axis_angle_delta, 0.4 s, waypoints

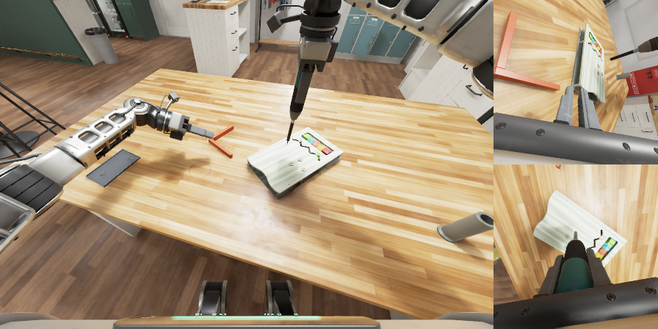R 525 -134 265, 1 0 -100, 99 -17 1, 34. L 552 124 109, 7 -89 -45, -64 -39 67, 9. Base. Head 0 50. Camera 117 0 474, 64 0 -77, 0 -100 0

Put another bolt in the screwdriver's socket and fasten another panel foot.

right position: -1.8 -4.8 -2.6; rotation: -0.24 0.96 -0.13 0.2; gripper: 0.0
left position: -0.2 7.7 -0.7; rotation: 0.36 0.76 0.53 35.9; gripper: 1.0
base: 0.0 0.0 0.0
head: 0.1 -0.1
